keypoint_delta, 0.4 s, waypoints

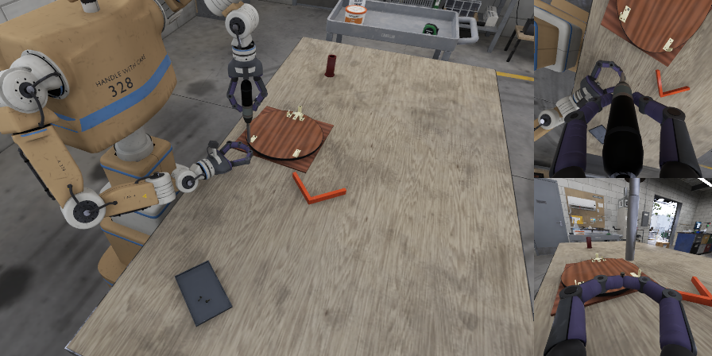R -52 716 840, 78 0 62, 62 0 -78, 0, tips 0 -7 130, 0 5 130. L -51 558 834, 2 100 -5, 100 -2 8, 23, tips 0 20 146, 0 -20 146. Base. Camera 824, 1 71 70, 100 -1 0

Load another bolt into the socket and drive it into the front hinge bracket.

R500488499507500491505500490t500503499i500495498 L500500499486499500515499502t500477489i500536481 B500499500
